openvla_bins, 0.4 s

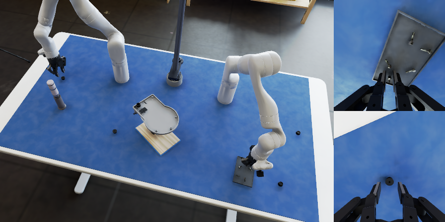R -664 -244 1703, -2 59 81, 56 -66 50, 38. L 422 266 1395, -2 47 88, -100 5 -6, 15. Camera 1309, 2 -59 -81

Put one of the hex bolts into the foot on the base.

128 128 128 128 128 128 113 128 129 130 128 128 128 22
